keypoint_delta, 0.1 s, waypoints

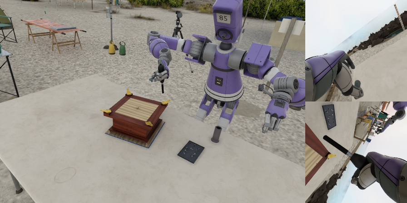R 33 422 986, -73 30 -62, 66 9 -74, 0, tips 15 36 123, 18 44 123, 6 43 74, -10 39 72. L 452 440 600, -20 94 -29, 51 35 78, 24, tips 16 -19 107, 17 -74 108, 6 -44 74, -10 -40 66. Base. Camera 763, 4 49 87, 100 -7 0

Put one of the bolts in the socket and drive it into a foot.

R390493514461455555451455548t514535482i505476485m500501498r500502494 L500501501502502504497499497t500500500i500501500m500500500r500500500 B500500500
